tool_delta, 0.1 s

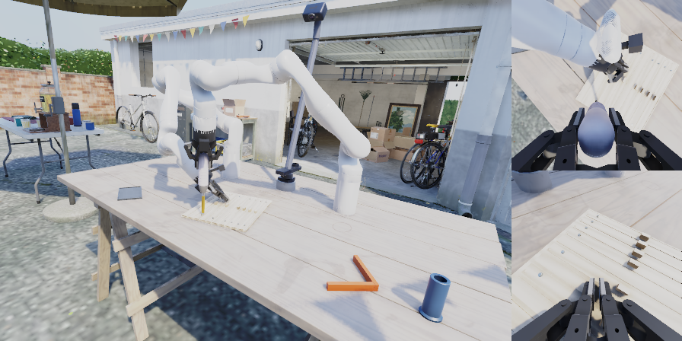R -108 430 1073, 71 70 7, 18 -8 -98, 6. L -171 249 937, -8 94 34, 98 1 19, 36. Camera 466, 2 27 96, 100 -6 0

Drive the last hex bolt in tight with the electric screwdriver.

R495499505499499500502 L500496505500500500464
